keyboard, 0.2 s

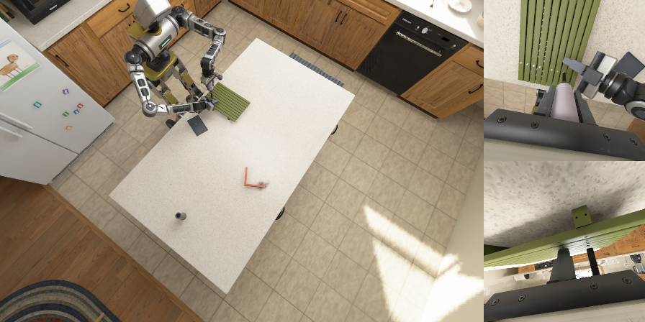R -143 1314 876, 59 57 57, -70 0 72, 0. L -175 1176 902, -1 100 0, -58 0 -81, 34. Base. Camera 1364, 3 95 30, 100 -4 0

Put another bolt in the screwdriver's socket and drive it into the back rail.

L> x10
